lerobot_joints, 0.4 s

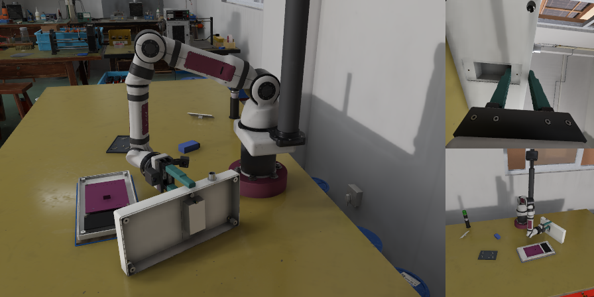R joints 1 63 114 29 112 -123, 226 219 885, -41 91 0, 0 0 100, 35. Camera 314 918 1303, -20 -89 -41, -97 22 0
{"j1.pos": 0.5, "j2.pos": 62.5, "j3.pos": 114.1, "j4.pos": 29.0, "j5.pos": 112.0, "j6.pos": -123.3, "grip.pos": 44}

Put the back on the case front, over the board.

{"j1.pos": 0.6, "j2.pos": 60.1, "j3.pos": 115.3, "j4.pos": 28.9, "j5.pos": 112.1, "j6.pos": -122.7, "grip.pos": 0}
